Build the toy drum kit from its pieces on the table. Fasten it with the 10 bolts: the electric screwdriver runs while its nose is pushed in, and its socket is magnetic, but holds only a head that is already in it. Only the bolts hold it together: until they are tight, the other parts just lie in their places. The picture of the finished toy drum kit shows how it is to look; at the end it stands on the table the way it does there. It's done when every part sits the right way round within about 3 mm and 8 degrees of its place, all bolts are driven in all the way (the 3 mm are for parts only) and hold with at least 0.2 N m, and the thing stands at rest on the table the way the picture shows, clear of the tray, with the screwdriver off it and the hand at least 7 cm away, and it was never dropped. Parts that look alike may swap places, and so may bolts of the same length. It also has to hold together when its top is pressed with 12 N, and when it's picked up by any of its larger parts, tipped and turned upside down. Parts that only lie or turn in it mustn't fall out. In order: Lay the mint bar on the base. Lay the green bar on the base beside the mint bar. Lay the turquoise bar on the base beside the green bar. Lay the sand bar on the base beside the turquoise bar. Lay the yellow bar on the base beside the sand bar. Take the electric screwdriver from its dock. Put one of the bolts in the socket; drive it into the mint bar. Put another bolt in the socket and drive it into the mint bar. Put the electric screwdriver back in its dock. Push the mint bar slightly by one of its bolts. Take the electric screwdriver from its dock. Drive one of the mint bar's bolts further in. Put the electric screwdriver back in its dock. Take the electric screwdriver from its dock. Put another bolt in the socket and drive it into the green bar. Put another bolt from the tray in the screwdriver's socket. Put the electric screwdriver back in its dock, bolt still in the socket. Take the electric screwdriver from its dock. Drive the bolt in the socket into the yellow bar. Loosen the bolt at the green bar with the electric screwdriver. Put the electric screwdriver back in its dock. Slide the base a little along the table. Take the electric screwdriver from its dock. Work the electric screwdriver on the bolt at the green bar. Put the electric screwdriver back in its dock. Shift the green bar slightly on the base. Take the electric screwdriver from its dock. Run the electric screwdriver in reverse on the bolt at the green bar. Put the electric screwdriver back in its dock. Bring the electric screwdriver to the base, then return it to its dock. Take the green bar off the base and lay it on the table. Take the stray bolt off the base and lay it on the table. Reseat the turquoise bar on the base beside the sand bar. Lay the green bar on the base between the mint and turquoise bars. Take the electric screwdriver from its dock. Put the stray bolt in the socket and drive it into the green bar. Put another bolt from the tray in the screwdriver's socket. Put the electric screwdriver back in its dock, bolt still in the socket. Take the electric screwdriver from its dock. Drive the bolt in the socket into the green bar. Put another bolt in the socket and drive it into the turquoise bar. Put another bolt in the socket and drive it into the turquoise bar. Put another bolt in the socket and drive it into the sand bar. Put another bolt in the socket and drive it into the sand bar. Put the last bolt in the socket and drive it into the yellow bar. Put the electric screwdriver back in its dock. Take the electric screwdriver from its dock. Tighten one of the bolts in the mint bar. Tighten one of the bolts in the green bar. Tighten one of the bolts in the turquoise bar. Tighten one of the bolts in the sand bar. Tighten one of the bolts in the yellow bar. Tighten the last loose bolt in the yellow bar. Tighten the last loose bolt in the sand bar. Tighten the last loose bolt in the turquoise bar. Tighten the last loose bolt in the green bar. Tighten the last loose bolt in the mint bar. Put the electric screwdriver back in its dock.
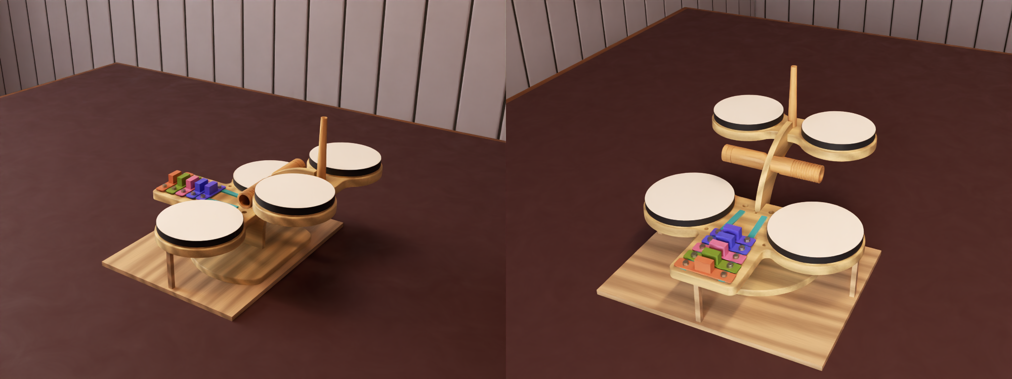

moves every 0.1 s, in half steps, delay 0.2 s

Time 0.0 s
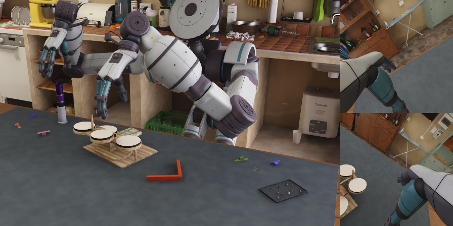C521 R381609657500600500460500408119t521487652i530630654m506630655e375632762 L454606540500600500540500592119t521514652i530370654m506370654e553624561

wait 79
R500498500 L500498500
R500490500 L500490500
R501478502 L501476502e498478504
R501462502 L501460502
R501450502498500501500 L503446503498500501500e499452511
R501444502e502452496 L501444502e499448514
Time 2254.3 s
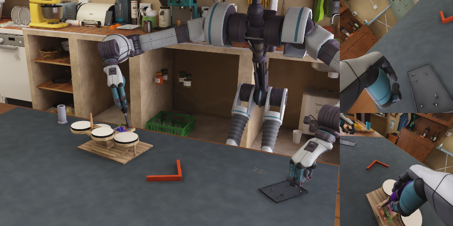C521 R447648659519598499511497401025t523535653i534580654m509580653e448615795 L609678541500600500578500563000t524456634i527428636m509446593e719626626

R500500500494470499500
R500500500496474500500
R500500500497486499500
hold
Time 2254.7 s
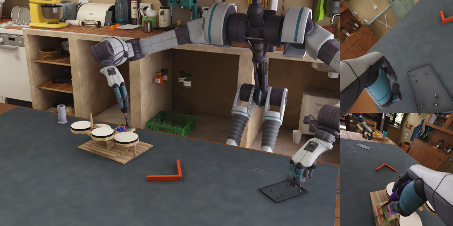C521 R447648659520598498530492405025t523535653i534580654m509580653e448621791 L609678541500600500578500563000t524456634i527428636m509446593e719626626

Rt501526492
hold
hold
hold
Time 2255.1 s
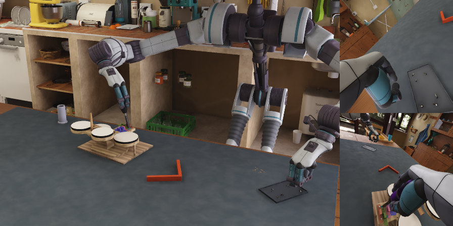C521 R447648659520598498533492406025t523535653i534580654m509580653e448621790 L609678541500600500578500562000t524456634i527428636m509446593e719626626

Re520562476
hold
hold
Rt501525492
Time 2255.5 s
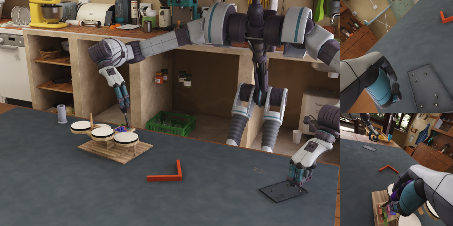C521 R447649659521598498533491406025t523535653i534580654m509580653e451629787 L609678541500600500578500563000t524456634i527428636m509446593e719626626

Rm499489496
hold
hold
hold
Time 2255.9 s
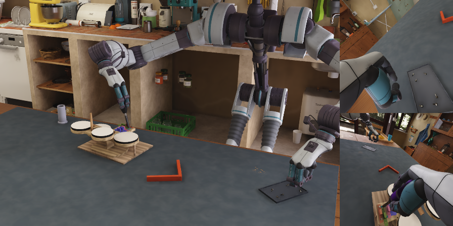C521 R447648659520598498533492406025t522535653i534580654m509580653e451629787 L609678541500600500578500563000t524456634i527428636m509446593e719626626

Rm500488495
hold
Rt501526492
hold
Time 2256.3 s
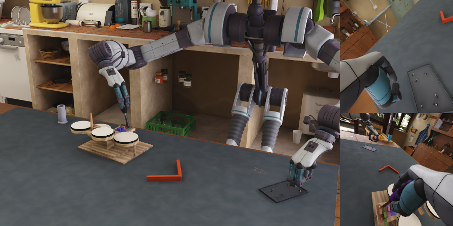C521 R447648659520598498533492406025t522535653i534580654m509580653e451629787 L609678541500600500578500562000t524456634i527428636m509446593e719626626

R500500500500498500500
R500498500498492501500
R500498500497488499500
R500496500497486499500t501525492
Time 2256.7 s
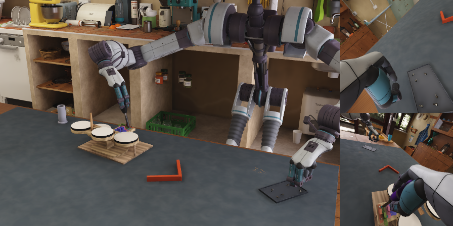C521 R447648659520598498534492406025t522535653i534580654m509580653e451629787 L609678541500600500578500562000t524456634i527428636m509446593e719626626

R498496501497486499500
R500496500497486499500
R500496500497486499500
R500496500497486502500
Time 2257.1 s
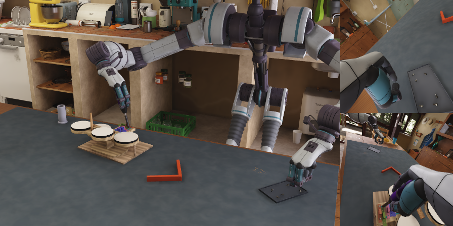C521 R447648659521598498544489411025t522535653i534580654m509580653e451631784 L609678540500600500578500563000t524456634i527428636m509446593e719626626

R500496500497486502500
R500494500497486499500
R500494500497486499500
R500494500497488499500
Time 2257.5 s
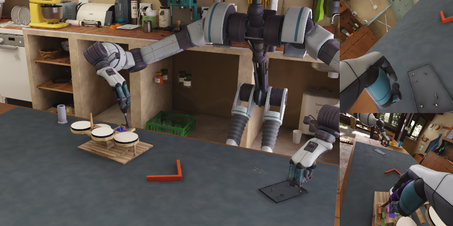C521 R447648659520598498552488416025t522535653i534580654m509580653e451632781 L609678541500600500578500563000t524456634i527428636m509446593e719626626

R500494500497488499500
R500494500497486499500
R498496501498486501500
R498496501498486501500
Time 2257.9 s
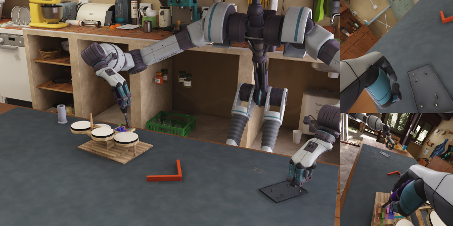C521 R447648659521598498560485421025t522535653i534580654m509580653e451633778 L609678540500600500578500562000t524456634i527428636m509446593e719626626

R498492501497486499500
R500492500497486499500
R498494501497486499500
R498494501496486500500
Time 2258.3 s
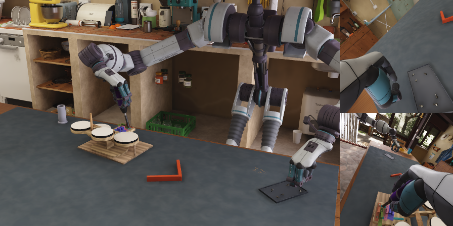C521 R447648659521598498567484428025t522535653i534580654m509580653e451633775 L609678540500600500578500563000t524456634i527428636m509446593e719626626

R498492501497486499500
R500492500498486501500
R500492500498488501500
hold
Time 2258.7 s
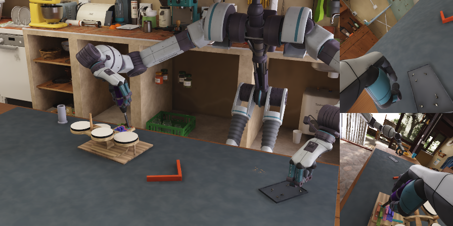C521 R446648659522598498574482435025t522535653i534580654m509580653e451634771 L609678540500600500578500563000t524456634i527428636m509446593e719626626

hold
hold
hold
hold
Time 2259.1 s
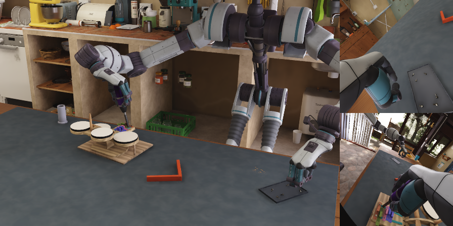C521 R446647659521598498577482439025t522535653i534580654m509580653e451634770 L609678540500600500578500562000t524456634i527428636m509446593e719626626

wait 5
R501498502m500489496
R499500503
R499500503
R500498500
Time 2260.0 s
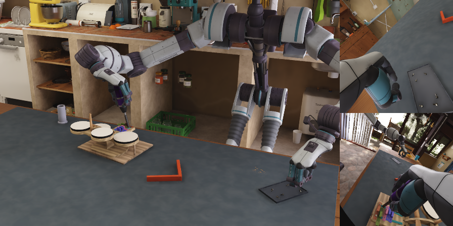C521 R446648659521598498577482439025t522535653i534580654m509580654e451634770 L609678540500600500578500562000t524456634i527428636m509446593e719626626

Ri497488497
hold
Rt502525492
Rt502524492
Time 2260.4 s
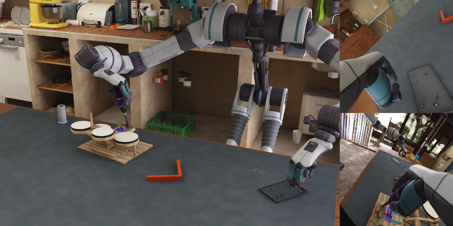C521 R446648659521598498577482439025t522535653i533580655m509580654e451634770 L609678541500600500578500562000t524456634i527428636m509446593e719626626

hold
Rt502524493
hold
hold
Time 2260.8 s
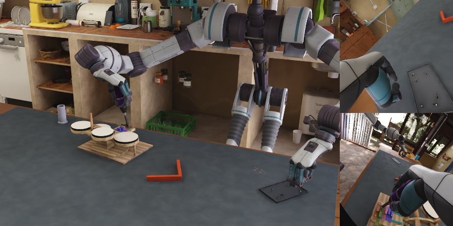C521 R446648659521598498577482439025t522535653i533580655m509580654e451634770 L609678541500600500578500563000t524456634i527428636m509446593e719626626

Ri498489497
hold
R500498500500506500500m499489496
R500498500503508501500t502523493
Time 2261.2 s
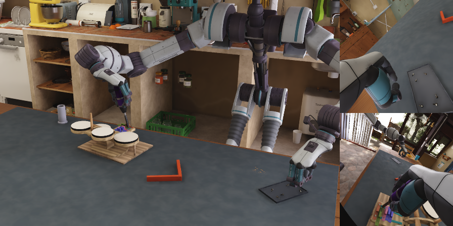C521 R446648659521598498577482439025t522534653i533580655m509580654e451634770 L609678541500600500578500562000t524456634i527428636m509446593e719626626

R500498500500500500500
R500496500497492499500
R500496500500500500500t501523493
R500496500503510501500
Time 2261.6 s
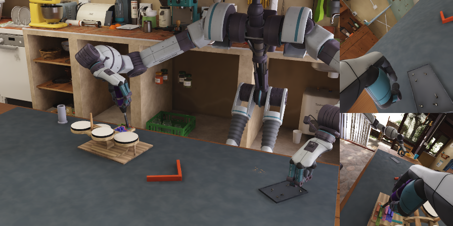C521 R446648659521598498576482438025t522535653i533580655m509580654e451634770 L609678541500600500578500563000t524456634i527428636m509446593e719626626

R500496500500502500500
R500494500497492499500
R502496499498498501500
R500498500503510501500
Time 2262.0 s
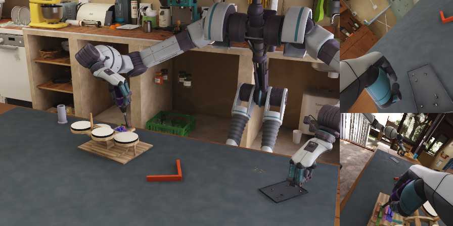C521 R446647659521598498576482438025t522535653i533580655m509580654e451634770 L609678541500600500578500563000t524456634i527428636m509446593e719626626

R499496503500504500500
R499494503497494499500
R500494500500498500500
R502496499503508501500
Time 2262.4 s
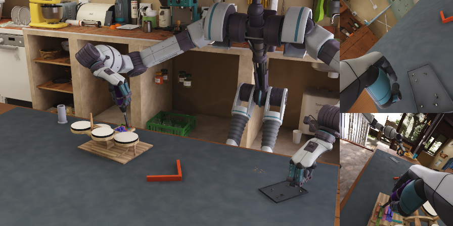C521 R446647659521598497576482437025t522535653i533580655m509580654e451634771 L609678541500600500578500563000t524456634i527428636m509446593e719626626

R500496500501506502500
R500498500498498501500
hold
R500498500
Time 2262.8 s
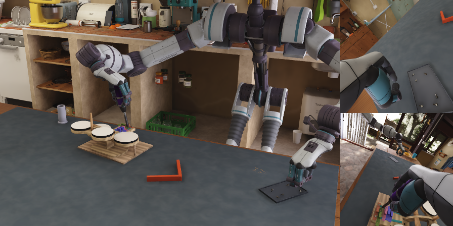C521 R446647659521598498574483435025t522535653i533580655m509580654e451634772 L609678541500600500578500563000t524456634i527428636m509446593e719626626

R500496500500498500500
hold
hold
hold
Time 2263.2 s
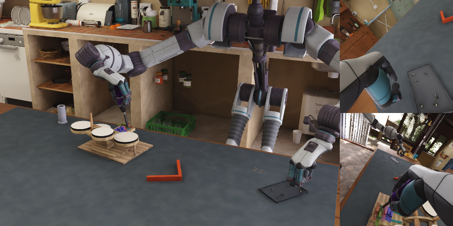C521 R446647659521598498575483436025t522535653i533580655m509580654e451634771 L609678541500600500578500562000t524456634i527428636m509446593e719626626

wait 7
Rt500523493
hold
hold
hold
Rt502523493m500489495
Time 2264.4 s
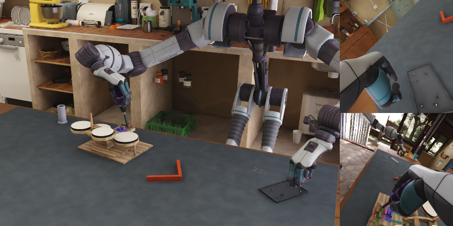C521 R446647659521598498575483436025t521535653i533580655m509580654e451634771 L609678541500600500578500563000t524456634i527428636m509446593e719626626

hold
hold
hold
hold
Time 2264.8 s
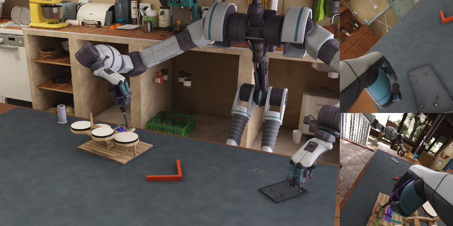C521 R446647659521598498575483436025t521535653i533580655m509580654e451634771 L609678541500600500578500562000t524456634i527428636m509446593e719626626

Rt502524493
hold
hold
hold
hold
hold
Rt502523493
hold
hold
Rt502524493
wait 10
Rt503523493
hold
R500498500502502499500
R500496500502510499500t502524493
R500492500504522500500i499488496
